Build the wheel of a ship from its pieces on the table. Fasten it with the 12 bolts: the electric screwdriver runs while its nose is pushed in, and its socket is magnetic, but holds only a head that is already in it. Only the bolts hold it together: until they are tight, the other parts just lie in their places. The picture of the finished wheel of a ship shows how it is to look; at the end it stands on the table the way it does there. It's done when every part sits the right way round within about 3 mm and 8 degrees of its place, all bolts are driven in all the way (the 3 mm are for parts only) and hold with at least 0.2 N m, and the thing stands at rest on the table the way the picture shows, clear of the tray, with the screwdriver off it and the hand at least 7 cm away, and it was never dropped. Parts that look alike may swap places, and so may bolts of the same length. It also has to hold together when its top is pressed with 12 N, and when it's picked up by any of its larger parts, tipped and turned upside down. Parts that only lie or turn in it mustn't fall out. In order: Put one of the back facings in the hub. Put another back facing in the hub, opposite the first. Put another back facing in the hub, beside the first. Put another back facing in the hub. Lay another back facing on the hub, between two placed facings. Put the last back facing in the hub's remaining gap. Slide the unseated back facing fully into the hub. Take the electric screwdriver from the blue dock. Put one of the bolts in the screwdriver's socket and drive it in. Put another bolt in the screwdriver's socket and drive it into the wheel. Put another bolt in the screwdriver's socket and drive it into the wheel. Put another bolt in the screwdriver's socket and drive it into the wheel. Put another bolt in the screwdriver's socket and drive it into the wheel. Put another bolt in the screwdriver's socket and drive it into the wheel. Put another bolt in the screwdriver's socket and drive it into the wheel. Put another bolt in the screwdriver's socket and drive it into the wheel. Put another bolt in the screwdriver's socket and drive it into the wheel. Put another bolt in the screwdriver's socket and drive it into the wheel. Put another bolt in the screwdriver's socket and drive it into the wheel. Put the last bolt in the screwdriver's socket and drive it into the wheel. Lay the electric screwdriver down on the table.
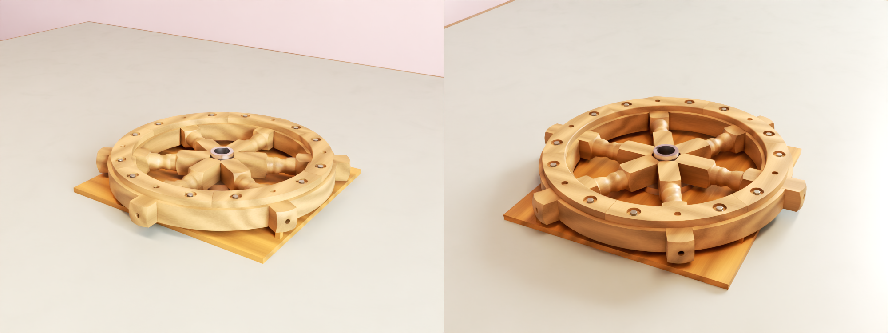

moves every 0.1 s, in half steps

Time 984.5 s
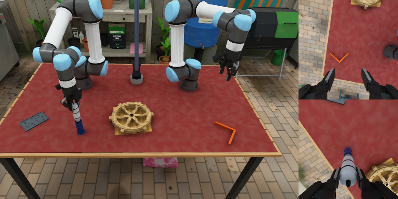C540 R404694460500600500547500588037 L603650482498600499479500598062

R502428499 L435502491496542508500
R500408500 L432500493495548510500
R505402502 L432502493493550511500
R517400507 L432502494493550511500
R536410517 L432500494493550511500
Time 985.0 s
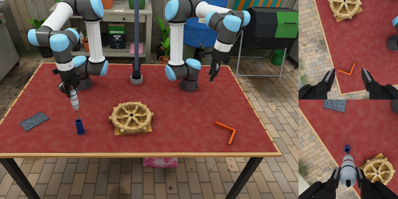C540 R407669462500600499547500588037 L584650480489599497525505597062

R561436527 L435498496493550511500
R579454538500502500500 L433498496491550512500
R588464543 L430500495491550512500
R590470544500502500500 L430502495491550512500
R588478543 L430504495489550512500
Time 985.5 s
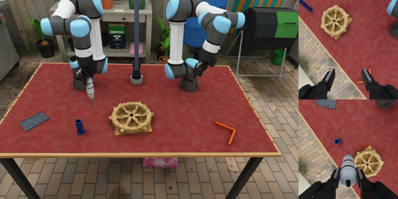C540 R429658473499600499549501587037 L565651479478598498566516574062

R580482539502502499500 L432502494489550512500
R568484535502502499500 L433500496489548512500
R552486528500502500500 L433500496488548513500
R539488520500502500500 L431500497488550513500
R526492512 L430500495488550513500
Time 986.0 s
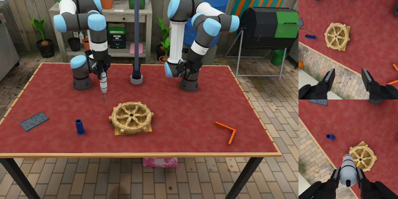C540 R444655480499600499550501587037 L546651478468595500589530533062

L432500494486548514500
L434500494486548514500
R498498501 L435500496486548514500
L433498496486548515500
R500498500 L430500495485546516500
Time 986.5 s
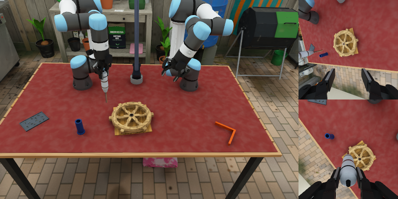C540 R444655481499600500550501587037 L528651476458590505589543486062

L430502495484546514500
L432500494482546515500
L432500493483546517500
L434502494483546517500
L434500494483546517500
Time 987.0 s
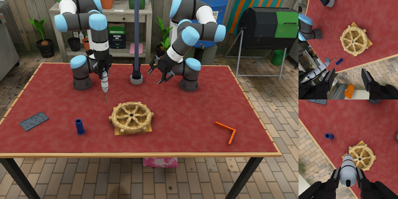C540 R444655481499600500550501587037 L509651475449585511567547443062

L432498494481546517500
L432500494481544519500
L435502496481544519500
L435504496481544519500
L432502494480542520500
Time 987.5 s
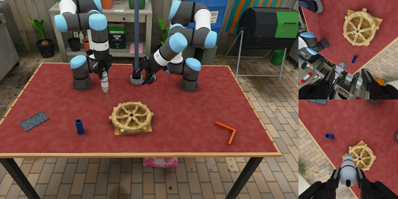C540 R444655481499600500550501587037 L490651473442579520528542414062

L433502496480542522500
L434500498478542523500
L434502500478542523500
L433504503478542523500
L433508503479540524500
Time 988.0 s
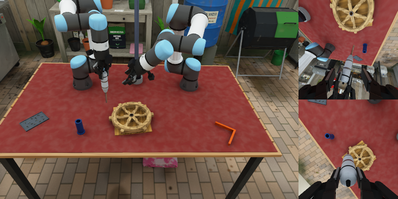C540 R444655481499600500550501587037 L472652473437572529483524404062

L434510505479540524500
L436514506481538524500
L441518506483534523500
L451520507486526520500
L465518510490516514500
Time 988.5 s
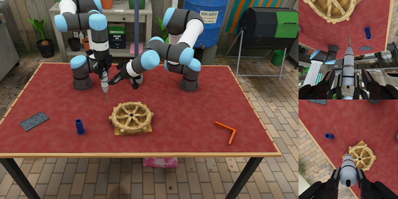C540 R444655481499600500550501587037 L456656474434565538452502412062

L480510509494508508500
L491504505
hold
hold
hold
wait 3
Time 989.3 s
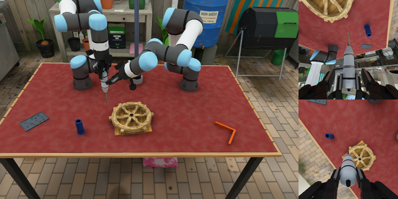C540 R444655481499600500550501587037 L455657476433564538450499413062

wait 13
L500502500
L491510503
L480518509
L471526515
L466532518501500502500
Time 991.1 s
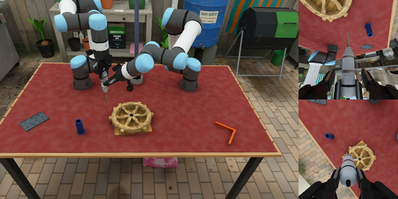C540 R444655481499600500550501587037 L450662478433564538450500413062

L468532518
L476524515499500503500
L481518513
L486512509
L493506505
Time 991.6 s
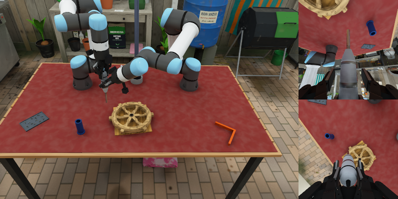C540 R444655481499600500550501587037 L444667481433563539450499414062

hold
L500500500
L500500500500500500482
hold
hold
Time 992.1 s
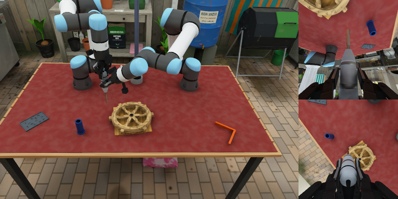C540 R444655481499600500550501587037 L444667481432563538450499414044

hold
L500500500500500500460
L500500500500500500460
L500500500500500500490
L500500500500500500490
L500500500500500500490
R500498500
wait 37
R500500500500500500521
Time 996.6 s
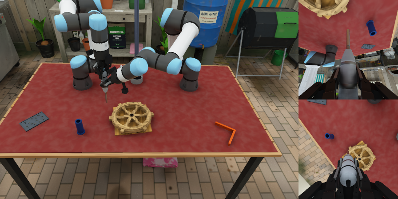C540 R444655481499600500550501587037 L444667481432563538450499414037

hold
hold
hold
R500494500
R500480500
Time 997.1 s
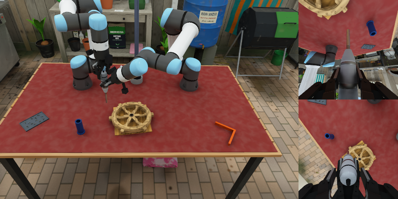C540 R444654481499600500550501587059 L444668481433563538450499414037

R499460498
R497436499
R485430499
R450462497
R419504493500498500460
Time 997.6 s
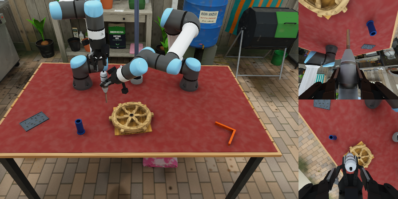C540 R439641480499600499550501587059 L444668481433563538450499414037

R407534489500498500460
R406548487501498502460
R410556485501498502489
R412558487
R416560490500498500500
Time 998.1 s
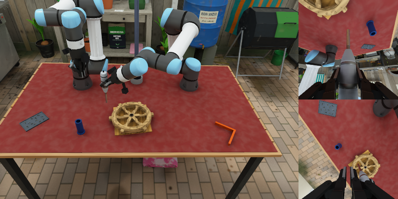C540 R415653477500600500548500587009 L444667481432563538450499414037

R414560490
R412562491499498503500
R412562491499496503500
R412562491
R412564491499498503500
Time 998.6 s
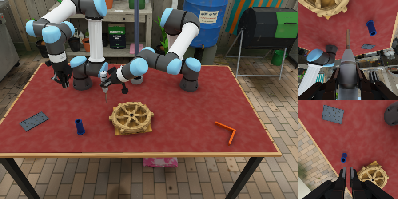C540 R391670474500600501546499589009 L444668481432563538450499414037

R412564491499498503500
R412564491
R411562494499498503500
R410562492499496503500
R411564489
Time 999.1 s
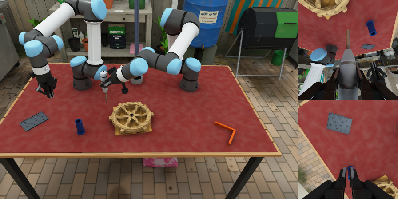C540 R367687472500600501544500590009 L444667481432563538450499414037

R411566487
R413564488499498503500
R416566490501496502500
R418568489
R418574491499498503500
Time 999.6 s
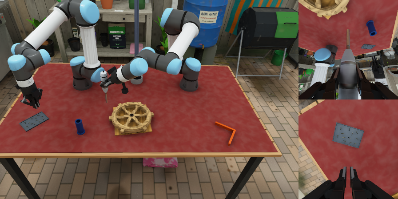C540 R343704469500600502542499591009 L444668481432563538450499414037

R420576490
R424580489498498501500
R433582492498496501500
R446582496
R462576494499498503500
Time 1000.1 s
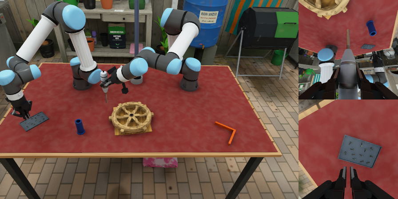C540 R324726466500600501540499592009 L444668481432563538450499414037

R477564495
R489546498
R496532499
R500516500
hold
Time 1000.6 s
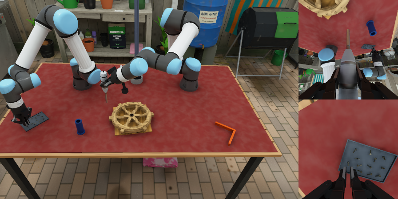C540 R321737466500600501540499592009 L444668481433563538450499414037

hold
R500500500
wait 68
R500502500
R503510497499500498500
R505518496499502498500
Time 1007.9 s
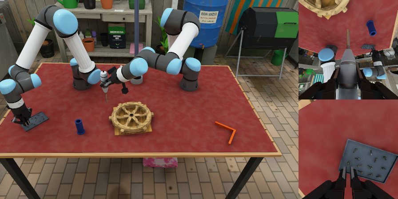C540 R321738465500600500540500592009 L444668481433563538450499414037

R503520497499502498500
R502516499
R500512500
R500508500
hold
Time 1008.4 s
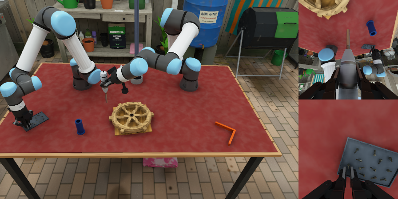C540 R322742465501600500540500591009 L444668481433563538450499414037

R500504500
R500504500
R502504499
hold
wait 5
R501500502
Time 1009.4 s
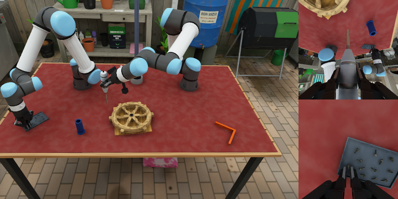C540 R322743465500600500541500591009 L444668481433563538450499414037

R501498502
hold
R500498500
R500498500500500500503
R500500500500500500503
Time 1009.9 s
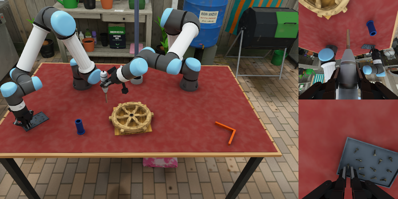C540 R322742465501600500540500591012 L444668481433563538450499414037

R500500500500500500503
R500500500500500500497
hold
hold
hold
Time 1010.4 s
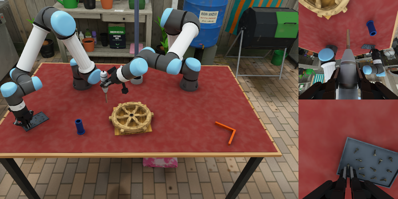C540 R322742465501600500540500591006 L444668481433563538450499414037

R496500501501500502500
R494502502
R496502501501500502500
hold
hold
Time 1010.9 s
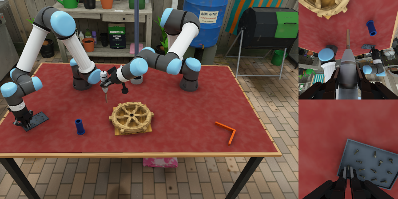C540 R321742466499600500540500591006 L444668481433563538450499414037

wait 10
R500500500500500500494 L497498499
L488494496
L471490491
L452488485
L436484482500500500500
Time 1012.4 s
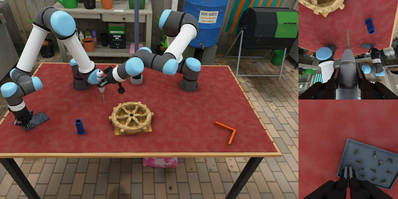C540 R321742466499600501540500591002 L438666479433563539450499414037

L425482480
R500498500 L422484479500498500500
R501484502 L432496482500498500500
R501466502 L446506485
R506446500504506494500 L464514489
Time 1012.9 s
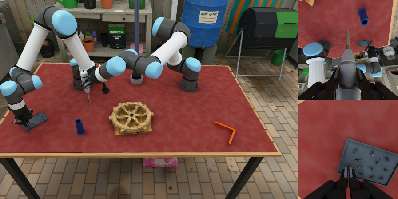C540 R322739466499600500540500591002 L419664474434564539450500414037

R515436499509512488500 L481516494
R525434499515520482500 L493510498
R539440503522528477500
R552446503527532475500
R559454500532534476500
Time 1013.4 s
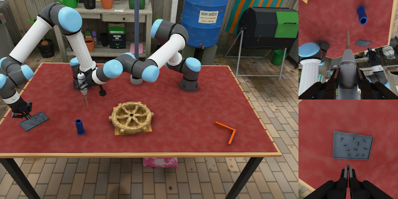C540 R330723466515598513557480580002 L416667474433564538450499413037

R565462498534536477500
R571470498537536478500
R573476497538534482500
R575480495541532485500
R575484495543530489500
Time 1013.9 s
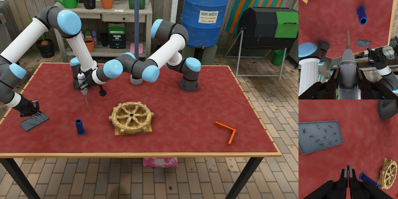C540 R349714466537586535573449546002 L417667473433564538450499413037

R573488495545530490500
R573490495547528494500
R573492497545526497500
R573494497547524500500
R574496499549524502500
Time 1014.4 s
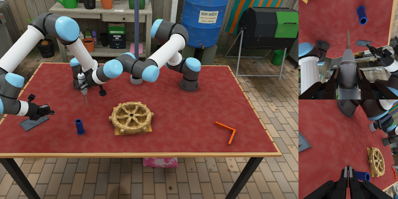C540 R369712465551566556578438503002 L417667473433564538450499413037

R574496499550522503500
R576496498549520506500
R576494498550518508500
R573494497550518510500
R570496499549516512500
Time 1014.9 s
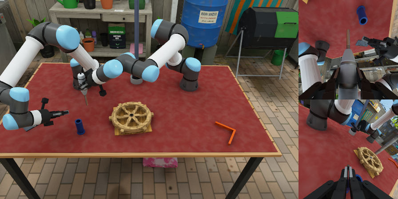C540 R389710465558542570580453462002 L417667473433564538450499413037

R570498505549512512500
R571496509550510514500
R569494509548510515500
R567496514544508516500
R560500519539504514500
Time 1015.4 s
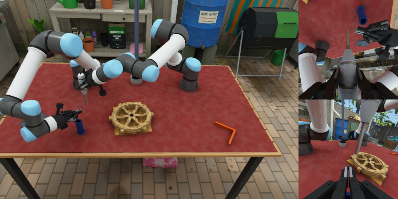C540 R406709467560520577580483442002 L417667474433564538450499413037

R543502521527504510500
R528504518517502507500
R514500510
L500498500
hold
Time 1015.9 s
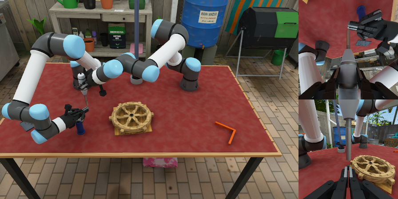C540 R415709471560510579580500440002 L417667473433564538450499413037

hold
hold
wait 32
L500504500
L499510498
L497512499
